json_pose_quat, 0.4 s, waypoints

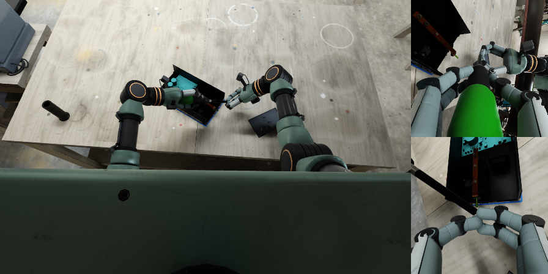R 545 -88 99, 5 64 -77, 82 -46 -33, 0, tips 0 -5 129, 12 5 131, -12 4 130. L 507 35 187, 28 -79 -55, 3 -56 83, 20, tips 0 19 145, 12 -17 146, -12 -19 146. Base. Camera 110 1 830, 36 0 -93, 1 -100 0
{"right": {"position": [0.545, -0.088, 0.099], "rotation": [0.289, -0.837, -0.429, -0.178], "gripper": 0.000, "thumb": [0.000, -0.005, 0.129], "index": [0.012, 0.005, 0.131], "middle": [-0.012, 0.004, 0.130]}, "left": {"position": [0.507, 0.035, 0.187], "rotation": [0.460, 0.876, 0.082, 0.119], "gripper": 0.020, "thumb": [0.000, 0.019, 0.145], "index": [0.012, -0.017, 0.146], "middle": [-0.012, -0.019, 0.146]}, "base": [0.000, 0.000, 0.000]}

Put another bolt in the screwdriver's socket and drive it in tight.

{"right": {"position": [0.546, -0.089, 0.098], "rotation": [0.288, -0.838, -0.429, -0.177], "thumb": [0.000, -0.005, 0.128], "index": [0.012, 0.003, 0.130], "middle": [-0.012, 0.002, 0.130]}, "left": {"position": [0.507, 0.035, 0.188], "rotation": [0.460, 0.876, 0.083, 0.119], "gripper": 0.005, "thumb": [0.000, -0.011, 0.130], "index": [0.012, 0.009, 0.133], "middle": [-0.012, 0.009, 0.132]}}
